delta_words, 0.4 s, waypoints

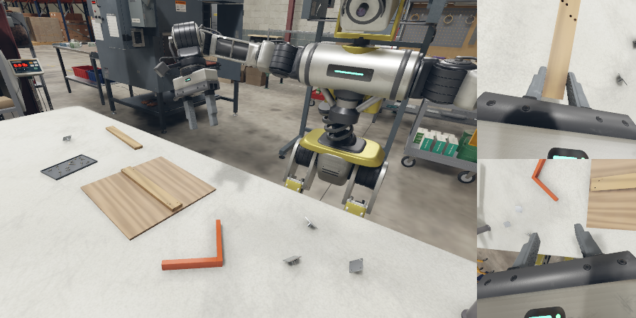R -81 227 595, 20 92 -34, -80 36 49, 60. L 373 388 147, -57 82 2, -19 -16 97, 34. Base. Camera 481, 2 48 88, 100 -4 0

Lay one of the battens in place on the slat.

R right 14 down 6 near 23 tipnear 8 cw 21 tipright 20 close 3 L left 65 up 31 away 26 tipaway 17 ccw 4 tipleft 1 close 10 B500500500
